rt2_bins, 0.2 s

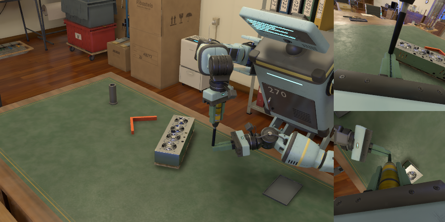R 602 -28 248, 1 3 -100, 100 -9 1, 32. L 595 -23 114, 75 -63 -18, -65 -76 0, 2. Base. Camera 1561 674 918, -62 -62 -48, -72 70 2

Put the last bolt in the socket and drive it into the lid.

0 128 128 128 128 128 128 254 128 128 128 128 128 128 255 128 128 128
